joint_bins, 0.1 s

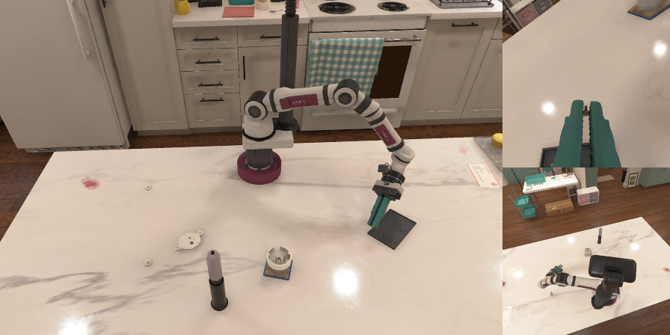R joints -68 66 73 -86 90 -41, 351 338 68, 70 -49 -52, -70 -60 -38, 6. Camera 1133 -48 964, -77 1 -64, 3 100 -2

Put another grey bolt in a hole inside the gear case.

134 123 131 135 127 144 0
